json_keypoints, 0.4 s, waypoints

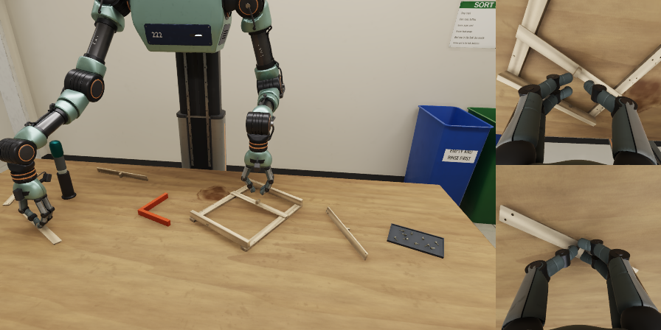R 521 -357 23, 0 0 -100, 3 100 0, 0, tips 0 -9 145, 12 7 146, -12 9 146. L 304 299 69, -1 1 -100, 0 -100 -1, 16, tips 0 17 146, 12 -16 146, -12 -16 146. Base. Camera 1242 376 605, -90 -11 -43, -12 99 1
{"right": {"points": [520.9, -356.1, 142.9, 520.4, -366.5, 22.9, 520.9, -346.5, 22.9], "thumb": [0.0, -9.0, 144.8], "index": [11.5, 7.2, 146.1], "middle": [-11.5, 9.0, 146.1]}, "left": {"points": [305.3, 297.3, 189.4, 303.7, 280.6, 69.2, 303.7, 316.7, 69.6], "thumb": [0.0, 17.0, 145.6], "index": [11.5, -16.3, 146.1], "middle": [-11.5, -16.3, 146.3]}, "base": [0.0, 0.0, 0.000]}

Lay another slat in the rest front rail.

{"right": {"points": [520.4, -355.3, 180.7, 520.0, -365.8, 60.7, 520.5, -345.7, 60.6], "thumb": [0.0, -5.4, 142.8], "index": [11.5, 5.5, 145.7], "middle": [-11.5, 5.0, 144.4]}, "left": {"points": [305.2, 297.5, 189.3, 303.6, 280.6, 69.1, 303.7, 317.0, 69.5], "thumb": [0.0, 17.7, 145.8], "index": [11.5, -16.4, 146.1], "middle": [-11.5, -16.4, 146.2]}, "base": [-0.2, 0.2, 0.000]}
